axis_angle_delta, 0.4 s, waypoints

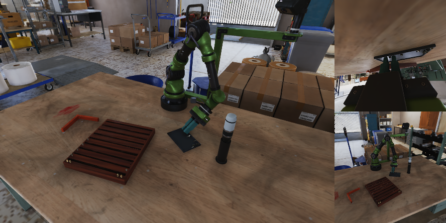R 217 186 23, 57 -44 -69, 61 79 0, 10. Camera 871 459 586, -72 -42 -54, -51 86 1

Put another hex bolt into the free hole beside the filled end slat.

position: 0.0 0.0 -0.3; rotation: 0.42 0.77 0.48 0.1; gripper: 0.0
